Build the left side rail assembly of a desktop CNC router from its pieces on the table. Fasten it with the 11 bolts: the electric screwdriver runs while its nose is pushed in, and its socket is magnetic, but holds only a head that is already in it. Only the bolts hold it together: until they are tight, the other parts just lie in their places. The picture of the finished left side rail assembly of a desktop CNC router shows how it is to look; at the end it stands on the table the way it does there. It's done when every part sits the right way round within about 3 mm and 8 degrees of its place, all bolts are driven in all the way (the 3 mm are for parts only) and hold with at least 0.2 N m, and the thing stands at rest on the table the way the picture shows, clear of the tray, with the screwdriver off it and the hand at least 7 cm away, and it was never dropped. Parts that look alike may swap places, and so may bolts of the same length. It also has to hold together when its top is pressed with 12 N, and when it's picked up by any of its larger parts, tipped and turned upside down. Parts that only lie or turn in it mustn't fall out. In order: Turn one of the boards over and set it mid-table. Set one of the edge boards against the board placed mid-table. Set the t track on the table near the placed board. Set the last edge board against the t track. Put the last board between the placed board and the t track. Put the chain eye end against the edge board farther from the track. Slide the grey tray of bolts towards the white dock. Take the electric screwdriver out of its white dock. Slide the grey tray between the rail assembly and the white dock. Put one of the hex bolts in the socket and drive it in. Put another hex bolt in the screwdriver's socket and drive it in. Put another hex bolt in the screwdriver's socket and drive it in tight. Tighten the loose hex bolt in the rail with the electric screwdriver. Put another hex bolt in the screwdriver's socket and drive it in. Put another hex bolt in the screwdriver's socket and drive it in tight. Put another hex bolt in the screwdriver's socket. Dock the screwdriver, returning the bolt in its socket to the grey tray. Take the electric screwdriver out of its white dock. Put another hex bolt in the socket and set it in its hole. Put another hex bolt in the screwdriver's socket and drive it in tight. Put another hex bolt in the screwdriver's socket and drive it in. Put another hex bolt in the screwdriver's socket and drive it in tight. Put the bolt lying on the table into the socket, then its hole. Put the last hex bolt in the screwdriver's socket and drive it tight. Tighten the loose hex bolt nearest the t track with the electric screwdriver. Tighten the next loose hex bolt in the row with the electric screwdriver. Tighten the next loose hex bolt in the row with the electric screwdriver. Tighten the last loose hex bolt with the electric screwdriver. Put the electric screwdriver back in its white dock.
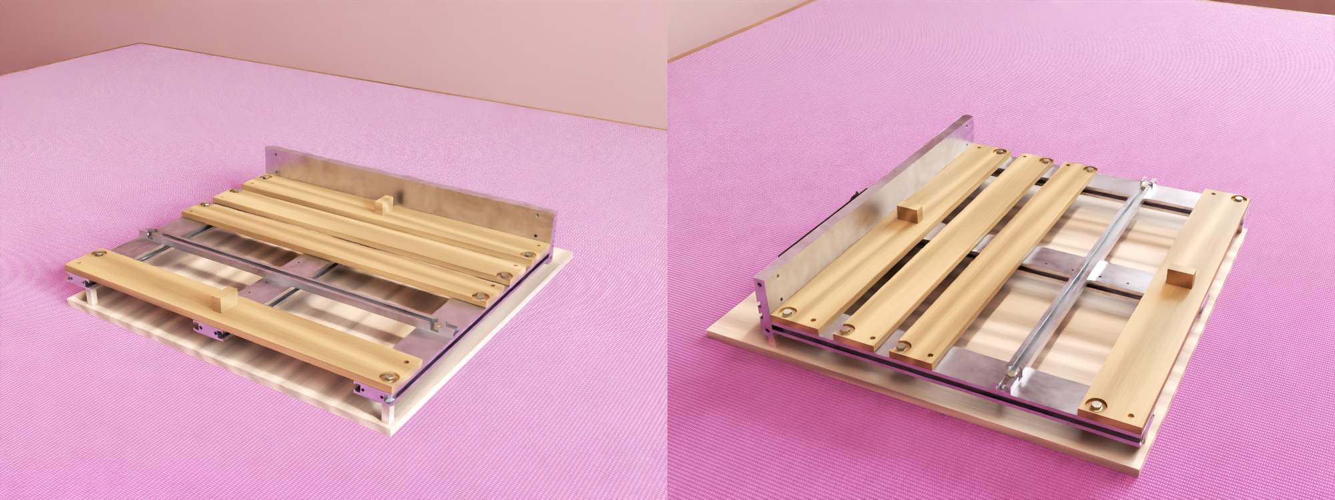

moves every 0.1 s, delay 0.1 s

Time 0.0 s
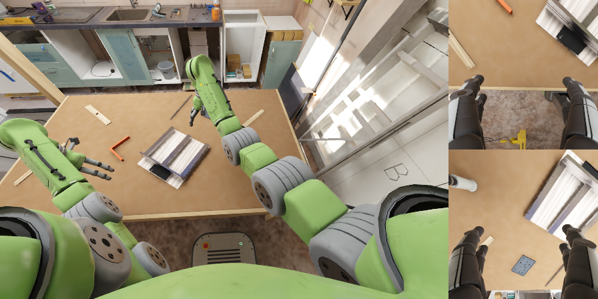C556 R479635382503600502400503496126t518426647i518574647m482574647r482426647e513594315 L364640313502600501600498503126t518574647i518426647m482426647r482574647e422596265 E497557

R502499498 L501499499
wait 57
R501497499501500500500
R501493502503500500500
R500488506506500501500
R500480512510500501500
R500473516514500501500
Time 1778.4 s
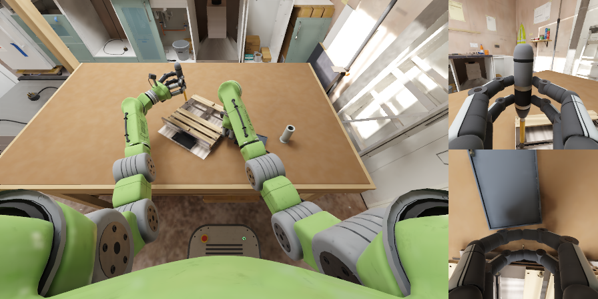C558 R509653369507600503453506412000t519494630i518505630m482505630r482495630e530607297 L445613420566497575575501434023t518519646i518480646m482480646r482519645e431608299 E500558

Li501544473m501544472r501459476
Li501544473m501544472r501459476
Li501544473m501544472r501459476
Li501544473m501544472r501459476
Li501544473m501544472r501459476
Li501544473m501544472r501459476
Li501544473m501544472r501459476
Li501544473m501544472r501459476
Li501544473m501544472r501459476
Li501544473m501544472r501459476
Li501544473m501544472r501459476
Li501544473m501544472r501459476
Li501544473m501544472r501459476
Li501544473m501544472r501459476
Li501544473r501459476
Li501544473r501459476
Li501544473r501459476
Li501544473r501459476
Li501544473r501459476
Lr501459476
Lr501459476
Lr501459476
Lr501459476
Lr501459476
Lr501459476
hold
hold
hold
hold
hold
hold
hold
hold
hold
hold
hold
hold
hold
hold
Lt500470484
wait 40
R502498498t500504497i500492495m500492495r500508495
R503497498t500493500i500506499m500506499r500494499
R504495498501500501500t500480501i500521501m500520501r500480501
R504493498501499503500t500477502i500525501m500524501r500476501
R503494499503499507500m500519501
R502497500505499512500
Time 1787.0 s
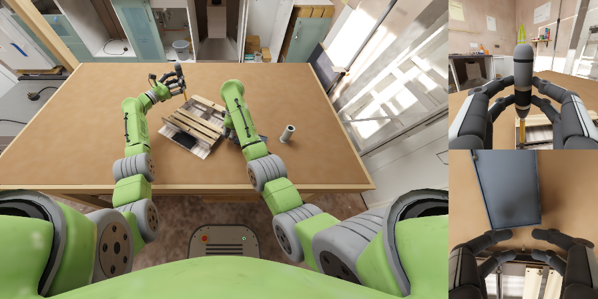C558 R510651369504600504453506412034t518474631i518524631m482524631r482476631e531607296 L445613420566497575575501434023t518519646i518480646m482480646r482519645e431608299 E500558

R501499500506499515500
R500499501507499517500i500501500
R499499501508499518500t500500499
R500500501508499518500
R500500502508499517500
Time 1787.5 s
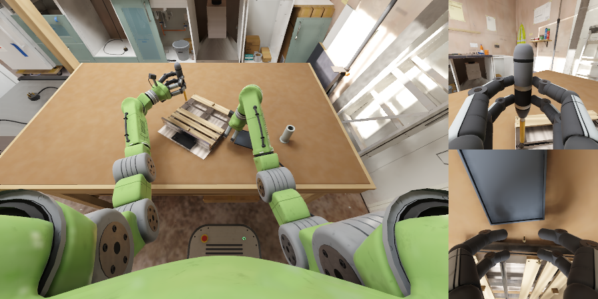C558 R509651370475595517453504412044t519470631i518530631m482530631r482470631e538614290 L445613420566497575575501434023t518519646i518480646m482480646r482519645e431608299 E500558

R499502501507499516500
R499504500505499512500
R499506501503500507500
R499508500502500503500
R499507499
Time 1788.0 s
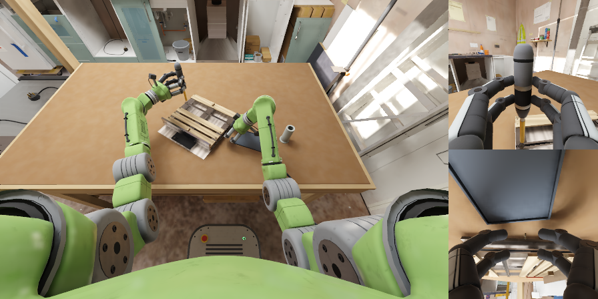C558 R507653372455586525454502411044t519470631i518530631m482530631r482470631e544621284 L445613420566497575575501434023t518519646i518480646m482480646r482519645e431608299 E500558

R500506499
R500504499
R501502499
hold
hold
hold
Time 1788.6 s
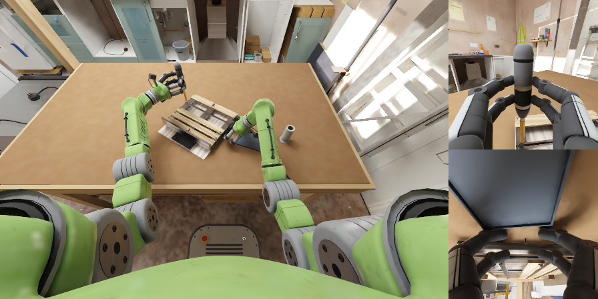C558 R507655372455586526454502411044t519470631i518530630m482530631r482470631e544623283 L445613420566497575575501434023t518519646i518480646m482480646r482519645e431608299 E500558

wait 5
R501501499
R501502499
R501503499
hold
hold
hold
R502503498
R504503498i500500502
R505503497
R507504496
R508504496t500501500
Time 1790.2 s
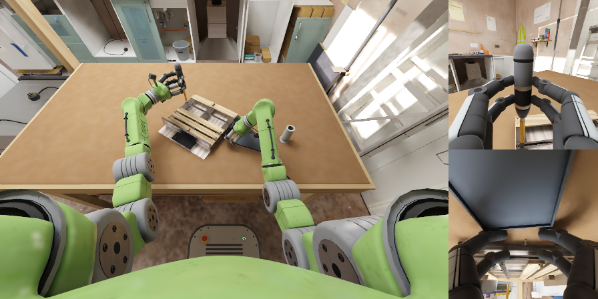C558 R508655372455586526454503411044t518470630i518530630m482530631r482470631e545623283 L445613420566497575575501434023t518519646i518480646m482480646r482519645e431608300 E500558

R509504496
R511504495
R512504494
R512504494i500501501
R511506494t500499501
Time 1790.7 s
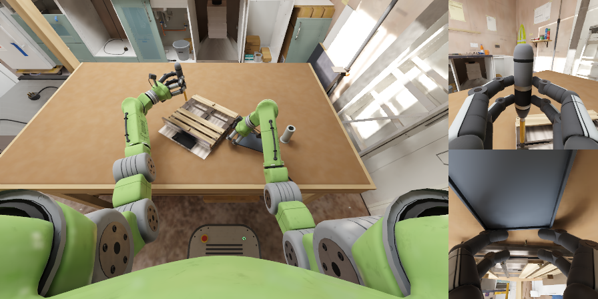C558 R511655371455585526455504411043t518471630i518530632m482530631r482470631e546623282 L445614420566497575575501434023t518519646i518480646m482480646r482519645e432608299 E500558

R511506495i500501500
R510505495t501499501
R509505496t501498501i500501500
Ri500501500
hold
